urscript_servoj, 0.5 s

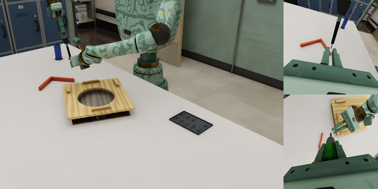R joints 80 37 -77 101 117 -94 111, 470 -93 1030, -1 35 -94, 36 87 32, 30. L joints 53 28 -75 76 135 -48 110, 471 -13 889, 0 -90 -44, -100 0 1, 10. Torso joints 380. Base. Camera 1091 1198 1402, -58 -67 -46, -76 66 0
servoj([1.4039, 0.6414, -1.3410, 1.7633, 2.0404, -1.6364, 1.9437]) # right
rq_move(185) # right
servoj([0.9203, 0.4863, -1.3141, 1.3339, 2.3504, -0.8291, 1.9240]) # left
rq_move(232) # left
set_torso([0.380])
set_base([0.000, 0.000, 0.0000])

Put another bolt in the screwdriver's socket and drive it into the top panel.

servoj([1.4174, 0.6486, -1.3381, 1.7681, 2.0589, -1.6452, 1.9464]) # right
rq_move(219) # right
servoj([0.9220, 0.5181, -1.3046, 1.3570, 2.3645, -0.8479, 1.9272]) # left
